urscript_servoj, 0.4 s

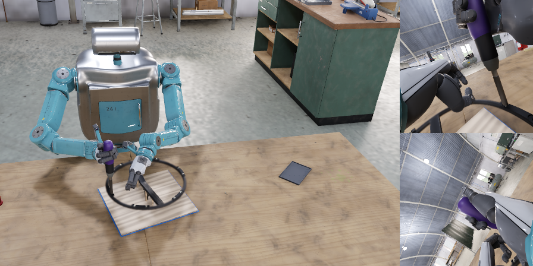R joints 74 22 -59 83 128 30 24, 741 -38 300, 46 79 40, 85 -53 6, 0, tips 67 95 78, 21 31 75, 5 28 63. L joints 72 2 -39 69 17 -43 41, 767 -33 143, 43 -47 -77, -85 6 -52, 3, tips 18 -34 107, 18 -60 108, 6 -43 74. Torso joints 159. Base. Camera 1924 -111 1093, -82 24 -52, 25 97 5
servoj([1.2956, 0.3763, -1.0282, 1.4542, 2.2257, 0.5276, 0.4113]) # right
rq_move(255) # right
set_thumb([0.067, 0.095, 0.078]) # right
set_index([0.021, 0.031, 0.075]) # right
set_middle([0.005, 0.028, 0.063]) # right
servoj([1.2590, 0.0299, -0.6776, 1.2008, 0.3045, -0.7463, 0.7114]) # left
rq_move(247) # left
set_thumb([0.018, -0.034, 0.107]) # left
set_index([0.018, -0.060, 0.108]) # left
set_middle([0.006, -0.043, 0.074]) # left
set_torso([0.159])
set_base([0.000, 0.000, 0.0000])

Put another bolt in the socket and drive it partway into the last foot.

servoj([1.2989, 0.3775, -1.0278, 1.4468, 2.2270, 0.5200, 0.4116]) # right
set_thumb([0.064, 0.095, 0.080]) # right
set_index([0.022, 0.031, 0.066]) # right
set_middle([0.006, 0.033, 0.057]) # right
servoj([1.2582, 0.0301, -0.6773, 1.2021, 0.3038, -0.7468, 0.7122]) # left
rq_move(246) # left
